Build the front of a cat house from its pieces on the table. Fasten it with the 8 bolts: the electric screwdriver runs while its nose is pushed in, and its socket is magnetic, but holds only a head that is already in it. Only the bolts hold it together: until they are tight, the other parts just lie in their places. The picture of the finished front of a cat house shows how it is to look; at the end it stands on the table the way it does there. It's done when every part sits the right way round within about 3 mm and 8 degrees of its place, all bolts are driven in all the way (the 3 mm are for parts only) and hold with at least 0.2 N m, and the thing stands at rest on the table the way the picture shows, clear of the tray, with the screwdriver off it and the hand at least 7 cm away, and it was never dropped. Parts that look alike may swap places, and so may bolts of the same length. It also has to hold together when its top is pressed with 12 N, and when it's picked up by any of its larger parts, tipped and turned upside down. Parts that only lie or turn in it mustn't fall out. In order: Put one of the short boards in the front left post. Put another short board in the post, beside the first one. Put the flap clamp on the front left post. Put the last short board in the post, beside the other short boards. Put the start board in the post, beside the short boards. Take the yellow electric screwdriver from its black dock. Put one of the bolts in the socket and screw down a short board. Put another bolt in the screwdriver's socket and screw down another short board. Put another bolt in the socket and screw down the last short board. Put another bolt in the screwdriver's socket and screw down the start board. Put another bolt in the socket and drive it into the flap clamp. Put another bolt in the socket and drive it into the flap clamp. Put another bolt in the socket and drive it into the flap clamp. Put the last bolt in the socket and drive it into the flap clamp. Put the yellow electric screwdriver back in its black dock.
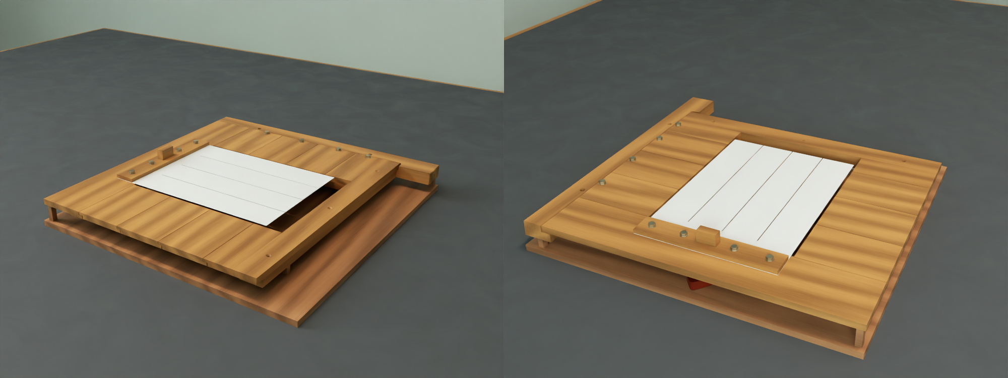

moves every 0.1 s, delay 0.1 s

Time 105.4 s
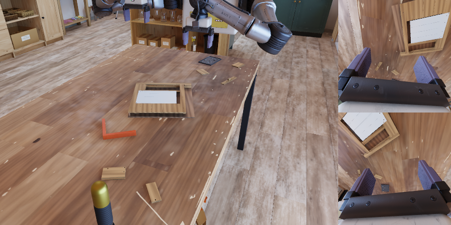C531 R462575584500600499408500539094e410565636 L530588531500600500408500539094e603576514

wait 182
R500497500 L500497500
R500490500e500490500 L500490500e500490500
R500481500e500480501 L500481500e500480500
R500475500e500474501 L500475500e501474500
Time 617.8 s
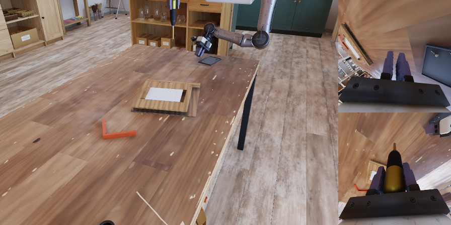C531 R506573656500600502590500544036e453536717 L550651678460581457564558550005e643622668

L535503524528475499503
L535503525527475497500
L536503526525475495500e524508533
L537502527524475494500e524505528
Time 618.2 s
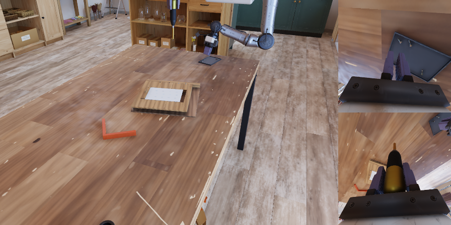C531 R506573656500600502590500544036e453536717 L566652690475595482538526589006e655627682

L532503525521478494500
L523508519515484495500
L513512512509490497500
L504511505
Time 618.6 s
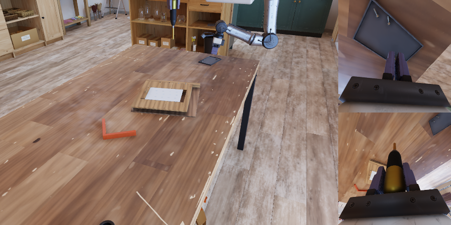C531 R506573656500600502590500544036e453536717 L577655699484599501514501599006e663628693

L499508500
hold
L499501500
L500500500
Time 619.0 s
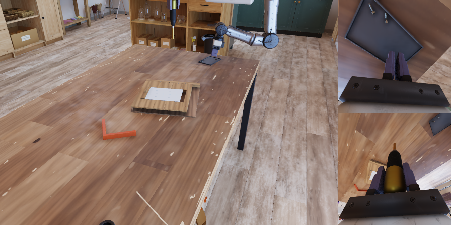C531 R506573656499600502590500544036e453536717 L576657699484599501514501599006e663628693

hold
hold
hold
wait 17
L500503500501502499500
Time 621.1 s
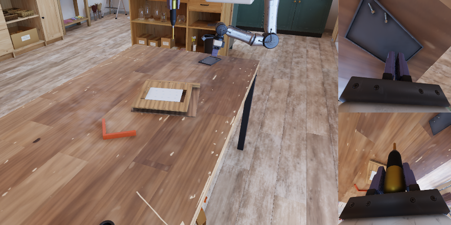C531 R506573656500600502590500544036e453536717 L576657699484599501514501599006e663628693

L500508500501505499500
L500511500500506500500
L501513500500507500500
L501511501500505500500
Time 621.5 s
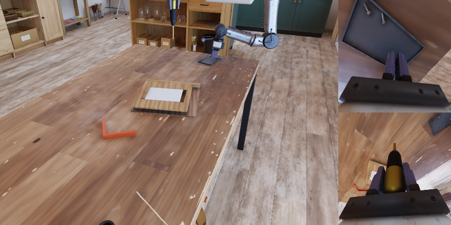C531 R506573656499600502590500544036e453536717 L577661699485599503521500598006e664628691

L499507501
L499504501
L499502500
hold
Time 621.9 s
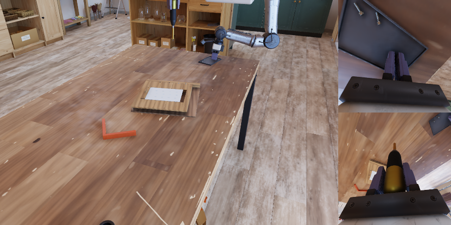C531 R506573656500600502590500544036e453536717 L577664700485599503524500597006e664628691

L499501500500500500497
hold
hold
hold
L500501499
